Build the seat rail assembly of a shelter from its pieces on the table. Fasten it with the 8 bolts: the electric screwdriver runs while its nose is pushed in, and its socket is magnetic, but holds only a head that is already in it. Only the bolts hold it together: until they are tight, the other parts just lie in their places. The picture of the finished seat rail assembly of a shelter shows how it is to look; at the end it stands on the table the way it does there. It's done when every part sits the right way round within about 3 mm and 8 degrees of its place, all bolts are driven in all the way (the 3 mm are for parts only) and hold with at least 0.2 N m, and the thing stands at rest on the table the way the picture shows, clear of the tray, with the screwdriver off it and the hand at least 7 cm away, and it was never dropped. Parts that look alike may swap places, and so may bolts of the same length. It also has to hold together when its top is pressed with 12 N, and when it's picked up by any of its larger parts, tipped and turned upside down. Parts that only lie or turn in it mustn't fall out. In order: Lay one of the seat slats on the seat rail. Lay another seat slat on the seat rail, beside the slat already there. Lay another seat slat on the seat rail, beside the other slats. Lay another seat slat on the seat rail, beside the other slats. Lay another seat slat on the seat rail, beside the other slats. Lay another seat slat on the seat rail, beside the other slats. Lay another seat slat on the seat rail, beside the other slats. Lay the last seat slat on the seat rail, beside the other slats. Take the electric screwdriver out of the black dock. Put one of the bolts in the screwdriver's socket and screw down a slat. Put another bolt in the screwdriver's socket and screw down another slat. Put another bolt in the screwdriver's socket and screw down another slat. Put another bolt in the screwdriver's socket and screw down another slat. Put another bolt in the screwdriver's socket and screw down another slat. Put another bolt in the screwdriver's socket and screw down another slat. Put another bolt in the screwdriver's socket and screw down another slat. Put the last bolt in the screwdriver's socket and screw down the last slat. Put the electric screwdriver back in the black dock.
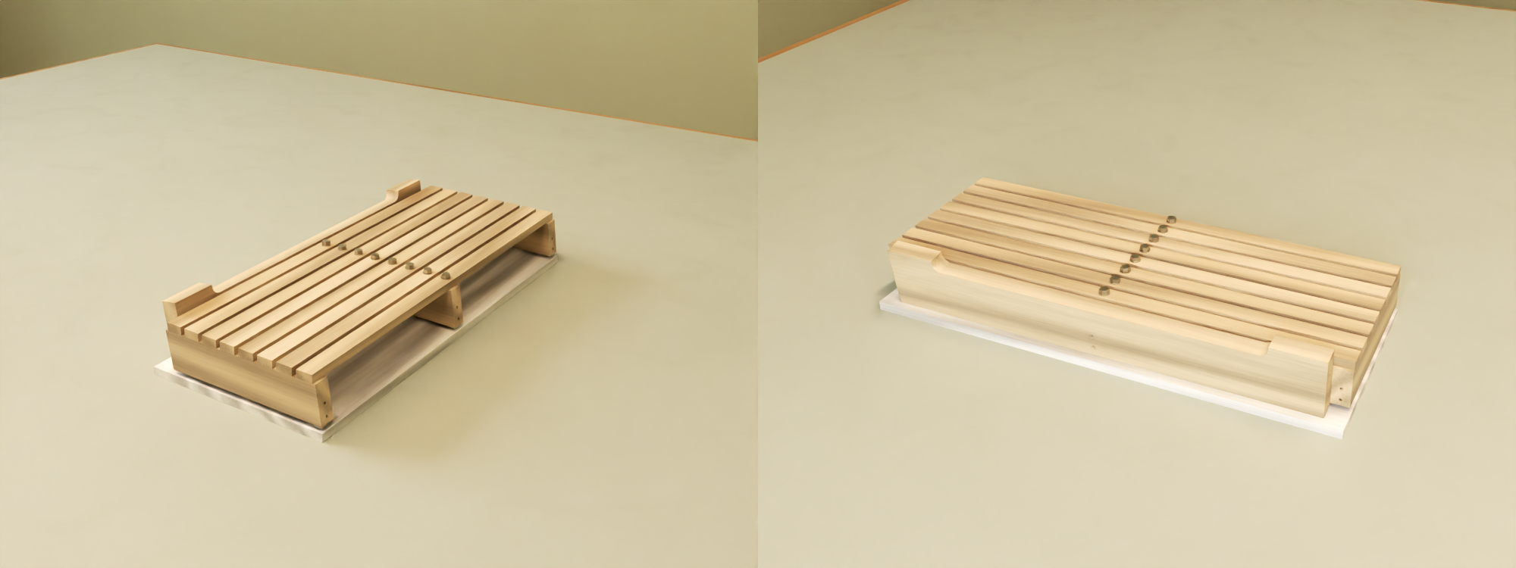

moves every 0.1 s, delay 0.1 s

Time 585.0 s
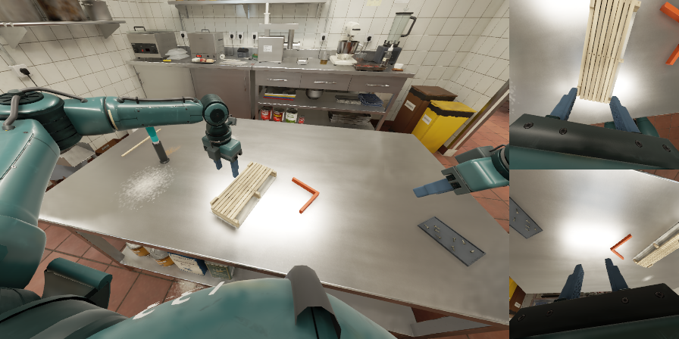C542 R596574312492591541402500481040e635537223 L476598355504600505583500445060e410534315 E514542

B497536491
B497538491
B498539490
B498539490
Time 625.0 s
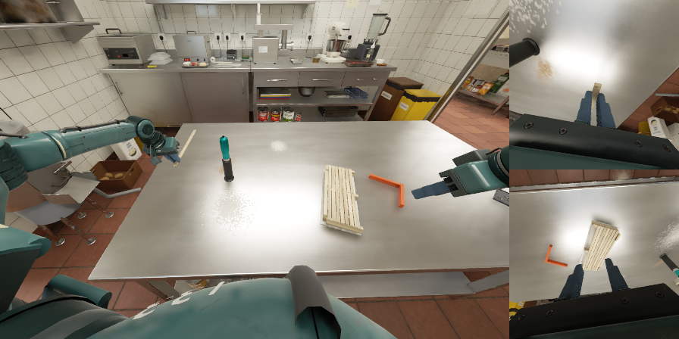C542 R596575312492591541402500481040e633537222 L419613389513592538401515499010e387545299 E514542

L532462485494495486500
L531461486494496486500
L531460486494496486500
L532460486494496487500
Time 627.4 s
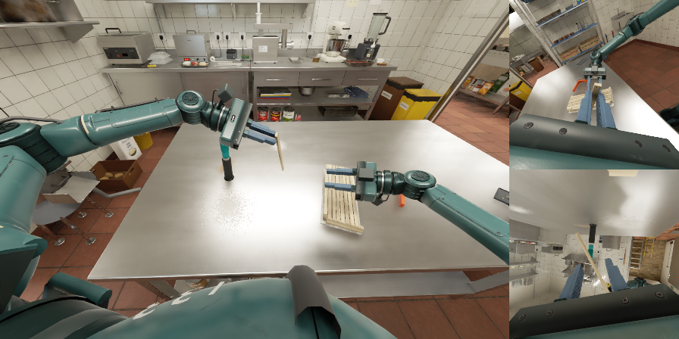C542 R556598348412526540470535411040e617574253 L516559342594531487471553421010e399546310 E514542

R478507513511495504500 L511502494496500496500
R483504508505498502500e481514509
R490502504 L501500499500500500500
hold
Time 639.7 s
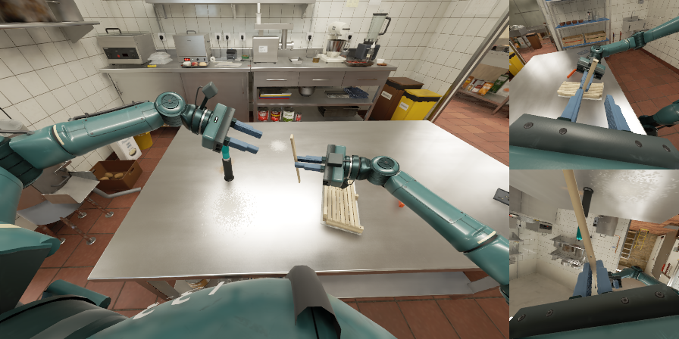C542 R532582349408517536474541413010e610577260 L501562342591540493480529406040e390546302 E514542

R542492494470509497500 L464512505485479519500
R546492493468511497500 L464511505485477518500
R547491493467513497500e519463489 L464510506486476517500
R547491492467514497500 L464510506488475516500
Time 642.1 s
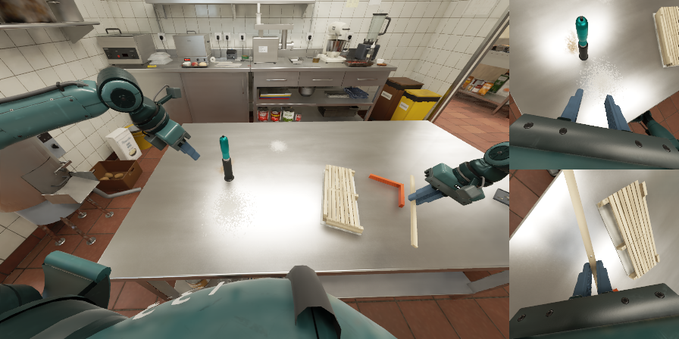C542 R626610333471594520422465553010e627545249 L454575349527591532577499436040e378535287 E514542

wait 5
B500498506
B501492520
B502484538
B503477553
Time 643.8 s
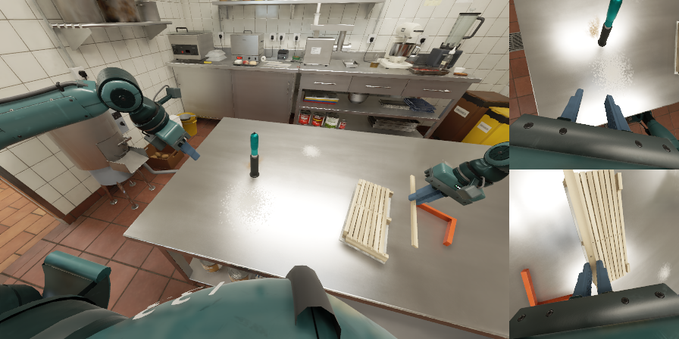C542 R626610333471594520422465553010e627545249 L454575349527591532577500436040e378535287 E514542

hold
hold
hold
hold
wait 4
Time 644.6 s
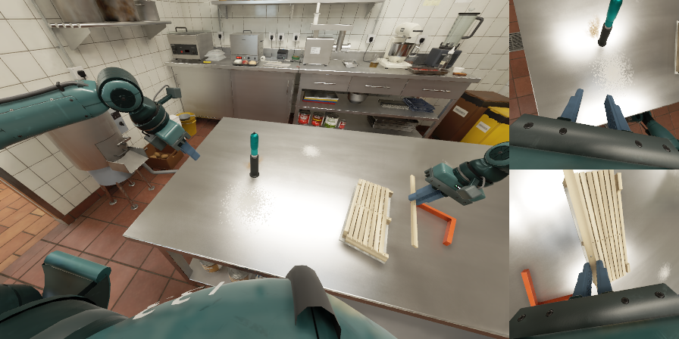C542 R626610333471594520422465552010e627545249 L454575349527591532577499436040e378535287 E514542

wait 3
E489500
E464500
E431500
E403500
E390500
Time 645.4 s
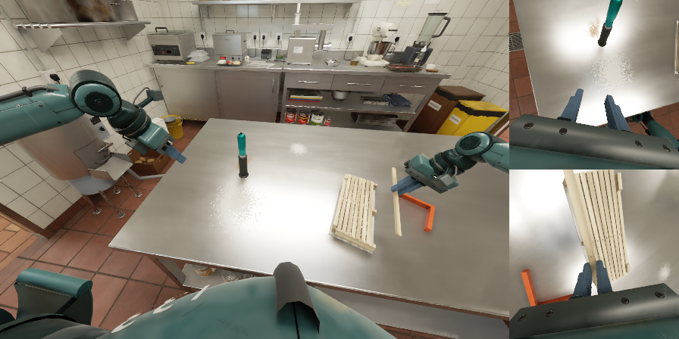C542 R612610347469594516417465543010e624545264 L440575343523591535584499446040e372535272 E507542

E398500
E427500
hold
hold
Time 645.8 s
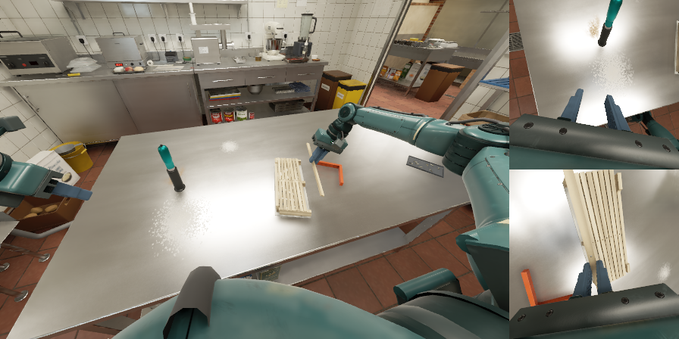C542 R553610383465594502406465504010e598545313 L397575308506591542599499486040e365535216 E483542

hold
hold
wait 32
R500501500
R500506500
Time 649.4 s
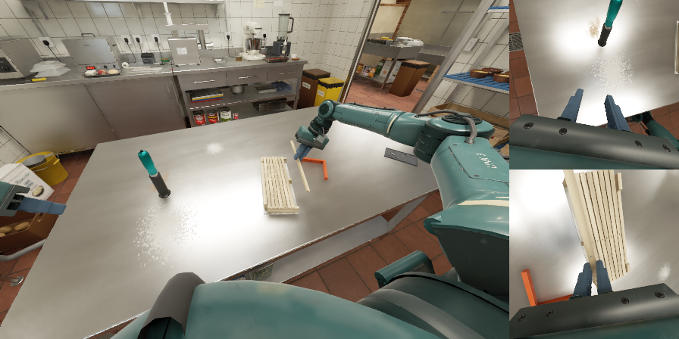C542 R544610386465594500406465499010e592545318 L393575302504591542600499492040e366535208 E479542

R500513500
R499522500
R497529500
R496531500
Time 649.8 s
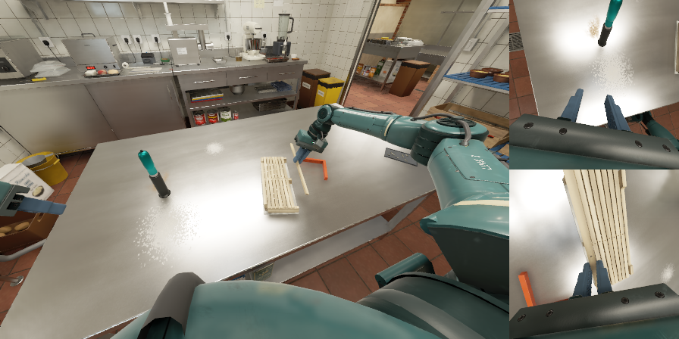C542 R544615386465594500406465499010e591547319 L393575302504591542600499492040e366535208 E479542

R496527500
R497518500
R497510500
hold
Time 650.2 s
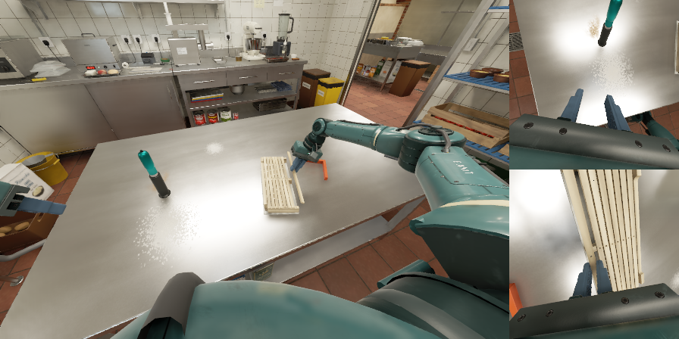C542 R542625386465594499406465499010e588552320 L393575302504591542600499492040e366535208 E479542

R499501500
hold
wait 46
R500501500
R499503500
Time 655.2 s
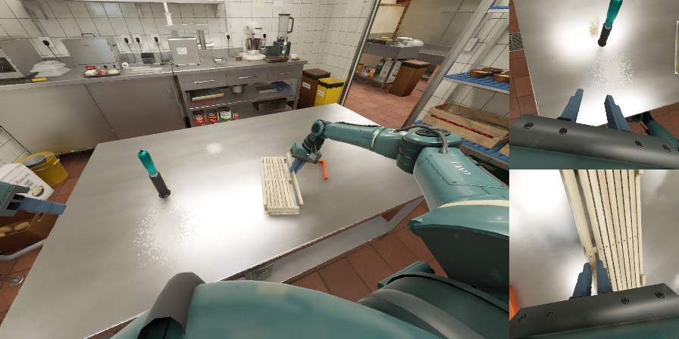C542 R541627386465594500406465499010e588553320 L393575302504591542600499492040e366535208 E479542

R497505500
R495508500499500500500
R495509500
R496509501
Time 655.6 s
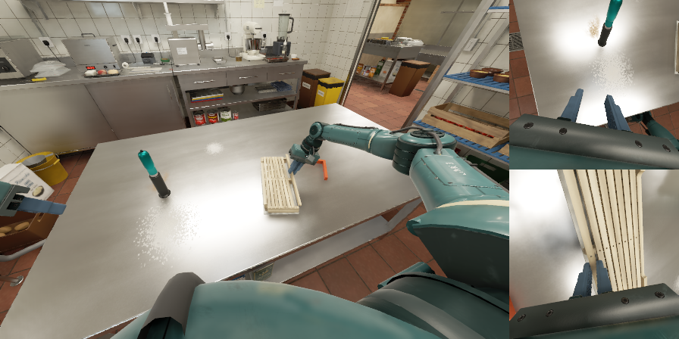C542 R540630386465594499406465499010e587554320 L393575302504591542600499492040e366535208 E479542

R497507502500499500500
R497506501
R498504500
hold
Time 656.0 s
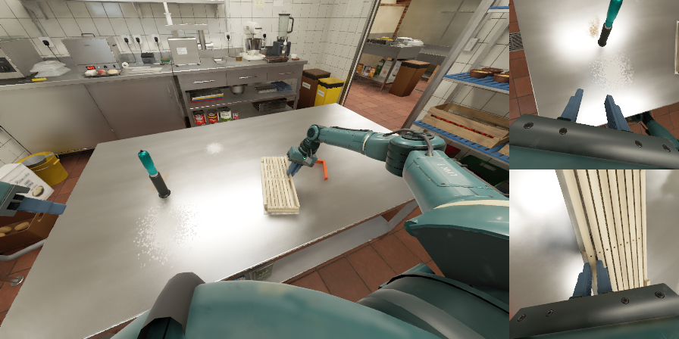C542 R539632387465594498406465499010e584556321 L393575302504591542600499492040e366535208 E479542

R500501500
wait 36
R500500500499500500515
R499501500499500500509
hold
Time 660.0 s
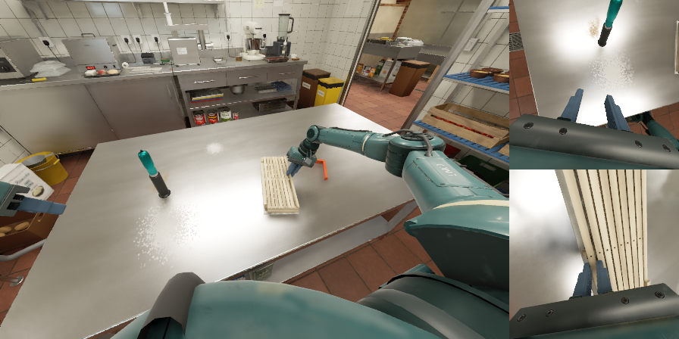C542 R539633387465594499406465498011e584556321 L393575302504591542600499492040e366535208 E479542

R500500500
R501499500
R501497500
R502494499
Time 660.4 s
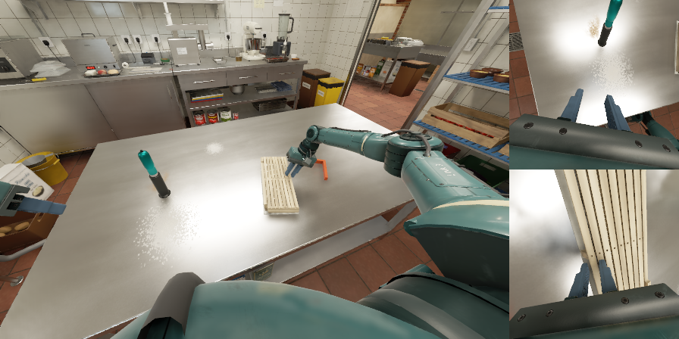C542 R539633387465594498406465499019e583556321 L393575302504591542600499492040e366535208 E479542

R504489498501500499500e508489498
R505483495501500497540
R505476490501501495540
R505472485501501493539
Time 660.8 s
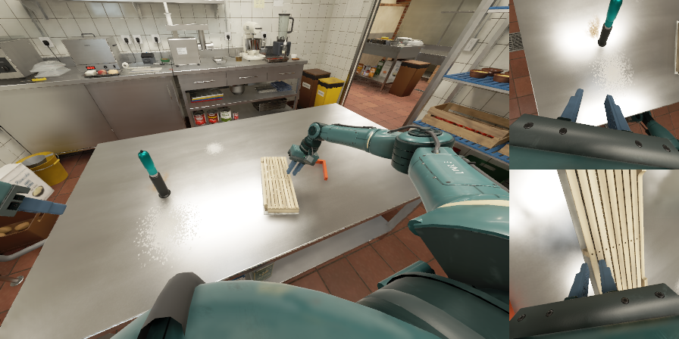C542 R540629386467594499406467498020e587553321 L393575302504591542600499492040e366535208 E479542

R505467480502500491500
R504464477502500488500
R503464475502500487500
R502465475503500487500
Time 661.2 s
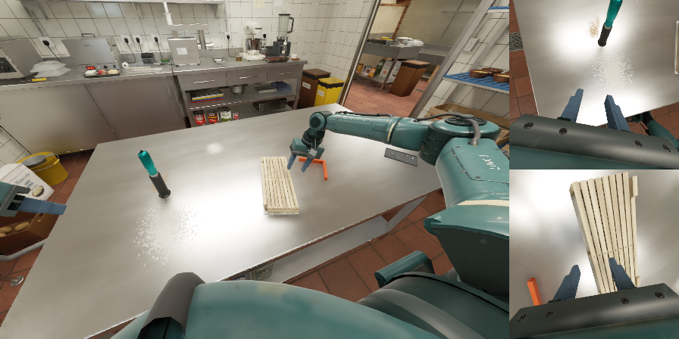C542 R542615378480598502402480498057e595544317 L393575302504591542600499492040e366535208 E479542

R502470477502500489500
R502475480501500491500
R502483486501500493500e502489498
R501490492
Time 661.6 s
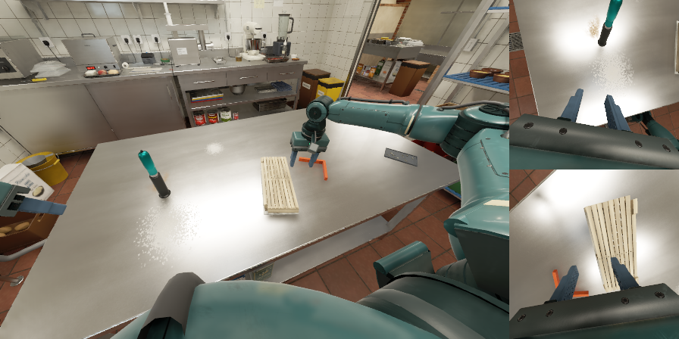C542 R543602368496600506400496498059e599538314 L393575302504591542600499492040e366535208 E479542

R500496497500500498500
R500499499
hold
hold
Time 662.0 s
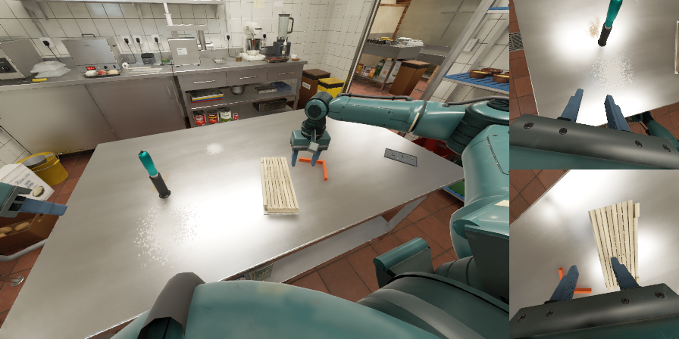C542 R543600366500600507400500498059e599536313 L393576302504591542600499492040e366535208 E479542

hold
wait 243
R500499500 L500499500e500505501
hold
Re500507499 Le500510502
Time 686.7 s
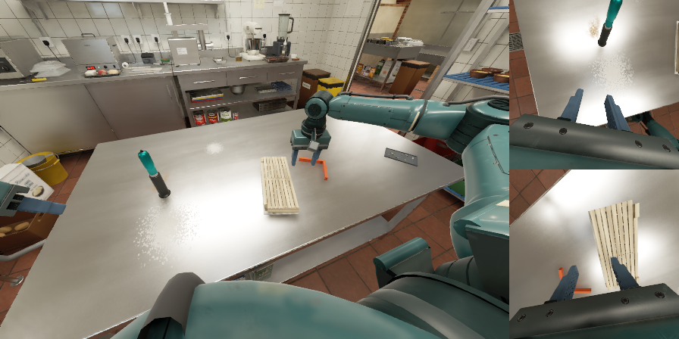C542 R543598366500600506400500498059e599535313 L393575302504591542600500492040e366535208 E479542

Re500510499 Le500512502
Re500514499 Le500515503
Re500513499 Le500514504
Re500513500 Le500514504
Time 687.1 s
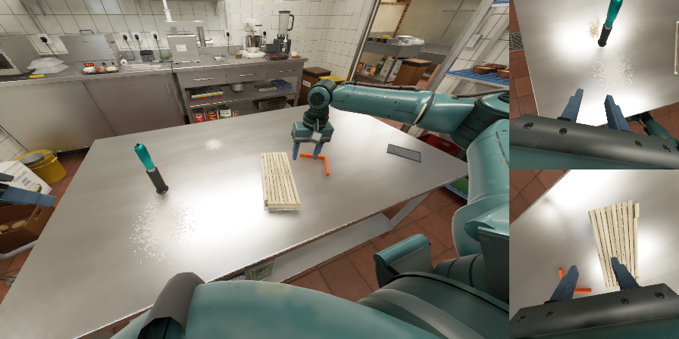C542 R543591366500600506400500498059e600533313 L393567302504591542600499492040e366533209 E479542

Re499514500 Le500514504
Re499514500 Le501514504
Re499513500 Le501514504
R500500500 L500500500
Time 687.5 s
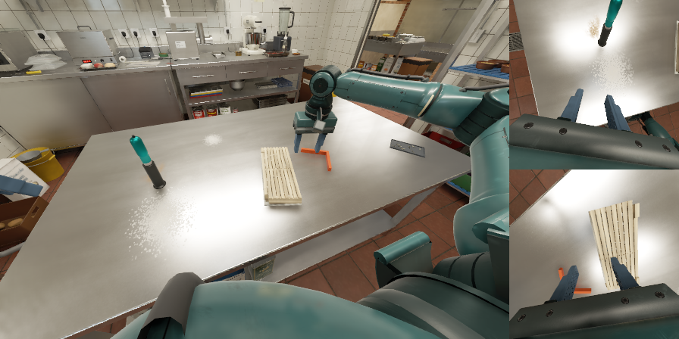C542 R543583366500600506400500498059e600531313 L393559302504591542600499492040e366531210 E479542

Re499508500 Le500508503
hold
hold
hold
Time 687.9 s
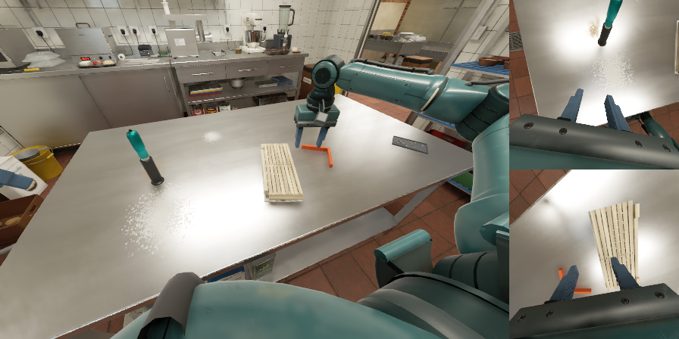C542 R543579366500600506400500498059e599530312 L393555302504591542600499492040e366530211 E479542

R500501500
hold
R500501500 L500501500
hold
hold
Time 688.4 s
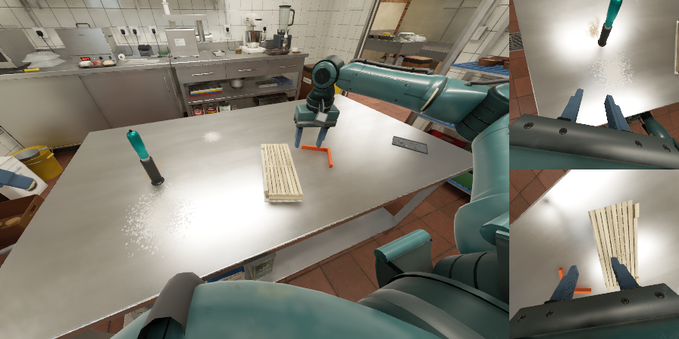C542 R543580366500600506400500498059e599530313 L393556302504591542600499492040e366530211 E479542

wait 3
B500499498
B501497489
B502493475
B503488459
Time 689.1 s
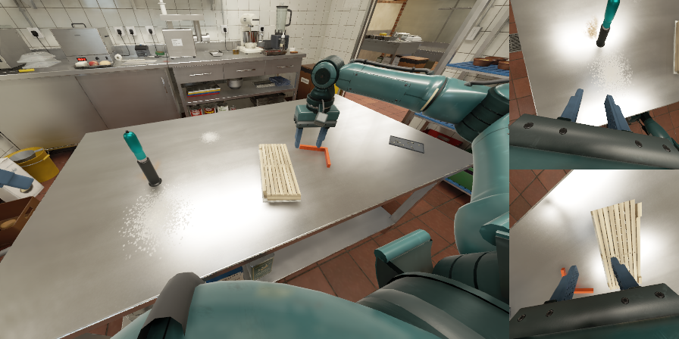C542 R543579366500600507400500498059e598530314 L393556302504591542600499492040e367530210 E479542

B503484447
B504481437
B504479430
B504478426
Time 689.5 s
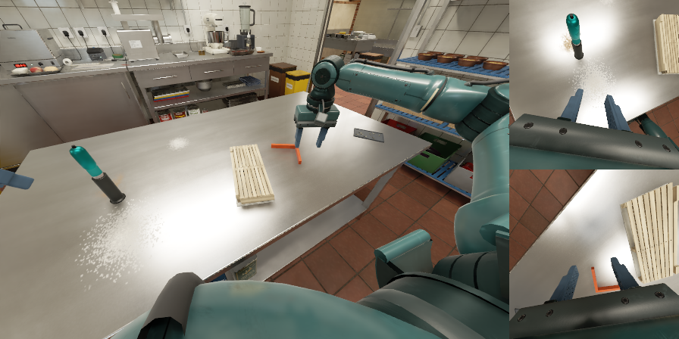C542 R543579366500600507400500498059e596530315 L393556302504591542600499492040e366530207 E479542

B504478426
B504479429
B504481435
B503484444
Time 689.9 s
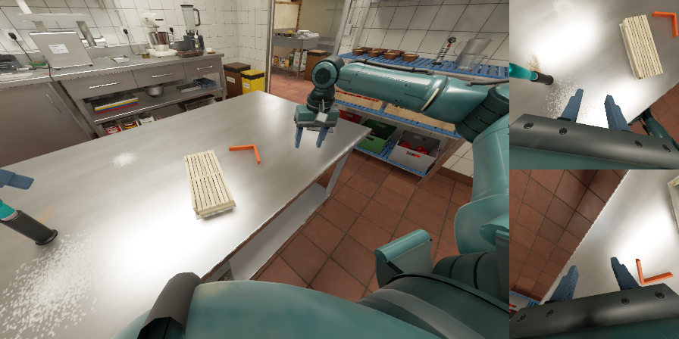C542 R543580366500600506400500498059e596530314 L393556302504591542600499492040e366530207 E479542

B502487456
B502491470
B501496485
hold
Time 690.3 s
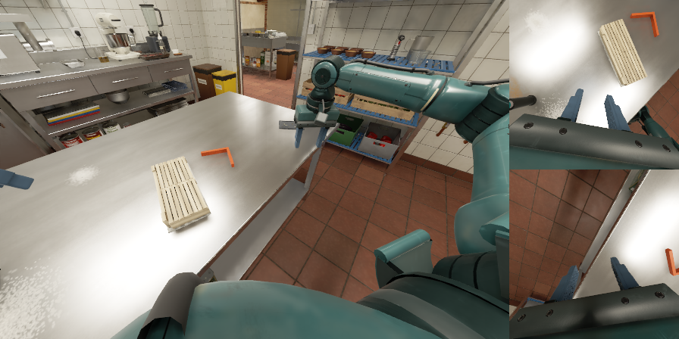C542 R543580366500600506400500498059e598530313 L393556302504591542600500492040e366530210 E479542

hold
hold
hold
hold
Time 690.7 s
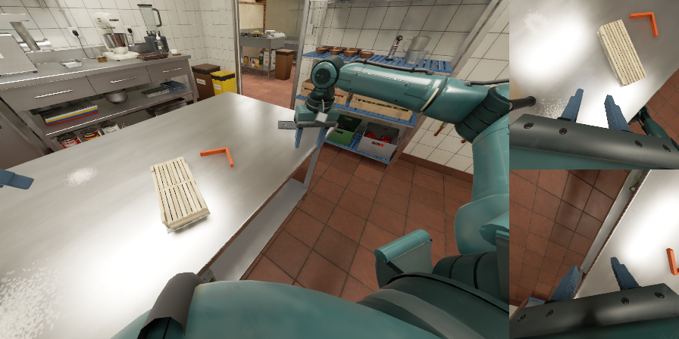C542 R543580366500600506400500498059e599530313 L393556302504591542600499492040e366530211 E479542

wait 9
E501500
E515500
E542500
E577500
E609500
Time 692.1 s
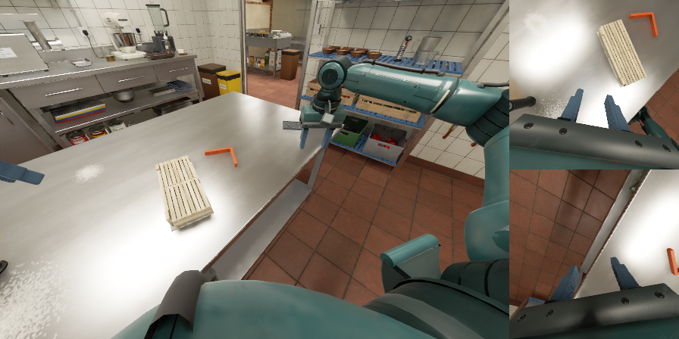C542 R551580363500600506400500504059e604530307 L397556307506591542599499486040e366530219 E483542

E631500
E638500
E631500
E610500
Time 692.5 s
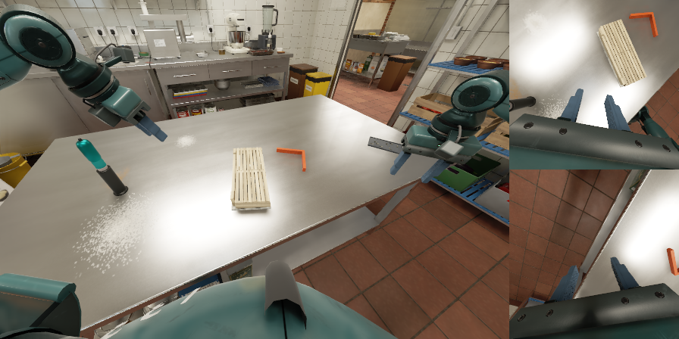C542 R609580322503600505414500551059e629530247 L448556346526591533580499440040e378530284 E511542

E577500
hold
hold
hold
